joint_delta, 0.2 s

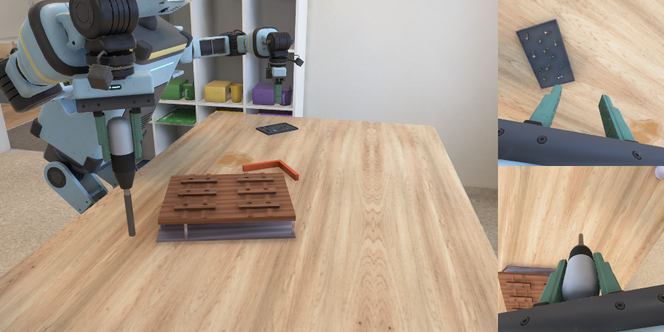R joints 146 76 -88 60 -99 116 -143, 428 -681 1054, 0 0 -100, -82 -57 0, 36. L joints 118 63 -81 110 -89 97 65, 481 330 911, 0 0 -100, 30 -95 0, 54. Torso joints 353. Base. Camera 785 -1242 1286, -24 89 -38, 97 25 -1

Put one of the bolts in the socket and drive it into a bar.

R501500500498499501498464 L501500500502500501503500 B505508500
